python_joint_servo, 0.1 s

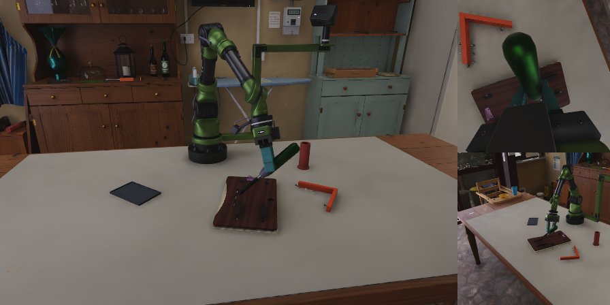R joints -2 19 19 109 -18 36 -53, 442 154 134, 34 15 -93, 89 -38 27, 33. Camera 1257 -93 507, -92 14 -36, 15 99 0
arm.servo_j([-0.038, 0.333, 0.328, 1.905, -0.306, 0.632, -0.926])
arm.gripper.move(0.033)

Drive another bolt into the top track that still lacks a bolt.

arm.servo_j([-0.176, 0.366, 0.231, 1.847, -0.422, 0.722, -0.696])
arm.gripper.move(0.000)
